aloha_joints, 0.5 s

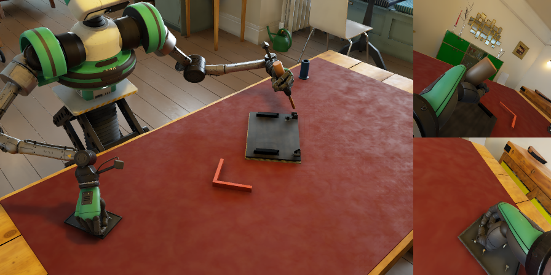R joints 45 61 -54 109 25 -72 98, 541 -303 758, 15 16 -97, 71 -70 -1, 0, tips 17 36 106, 18 57 108, 6 43 74, -10 41 66, -22 39 60. L joints 17 37 37 75 112 -74 -11, 513 473 953, 35 -91 -23, -90 -26 -34, 0, tips 14 -47 121, 23 -43 123, 5 -46 123, -9 -34 66, -21 -36 66. Torso joints 205. Base. Camera 1409 -653 1720, -62 54 -58, 66 75 0
[0.297, 0.644, 0.637, 1.302, 1.955, -1.294, -0.189, 0.00, 0.014, -0.047, 0.121, 0.023, -0.043, 0.123, 0.005, -0.046, 0.123, -0.009, -0.034, 0.066, -0.021, -0.036, 0.066, 0.778, 1.069, -0.948, 1.901, 0.437, -1.261, 1.717, 0.00, 0.017, 0.036, 0.106, 0.018, 0.057, 0.108, 0.006, 0.043, 0.074, -0.010, 0.041, 0.066, -0.022, 0.039, 0.060, 0.205, 0.000, 0.000, 0.000]

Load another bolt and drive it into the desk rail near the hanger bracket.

[0.295, 0.647, 0.637, 1.307, 1.952, -1.292, -0.188, 0.00, 0.013, -0.064, 0.113, 0.018, -0.032, 0.116, 0.005, -0.035, 0.116, -0.009, -0.037, 0.060, -0.021, -0.039, 0.059, 0.776, 1.069, -0.949, 1.899, 0.438, -1.258, 1.718, 0.00, 0.017, 0.040, 0.106, 0.019, 0.051, 0.108, 0.006, 0.043, 0.074, -0.010, 0.041, 0.066, -0.021, 0.039, 0.060, 0.205, 0.000, 0.000, 0.000]
